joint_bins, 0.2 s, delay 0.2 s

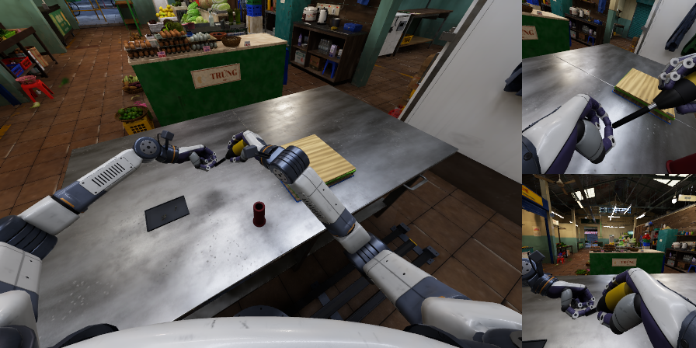R joints 34 12 -40 114 19 -57 56, 557 90 228, 23 71 -66, 91 9 41, 27, tips 15 23 124, 23 65 125, 5 66 125, -10 43 56, -22 42 51. L joints 50 52 -55 88 106 -48 15, 587 173 129, -25 -71 -66, -96 28 6, 0, tips 17 -41 106, 19 -53 108, 7 -45 64, -10 -42 57, -22 -41 52. Torso joints 648. Base. Head 0 48. Camera 129 0 598, 67 0 -74, 0 -100 0

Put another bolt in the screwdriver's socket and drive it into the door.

128 128 128 128 128 128 128 31 128 128 128 128 128 128 128 128 128 128 128 128 128 128 128 129 126 128 126 128 127 128 0 128 128 128 128 128 128 128 128 128 128 128 128 128 128 128 128 128 128 128 128 128
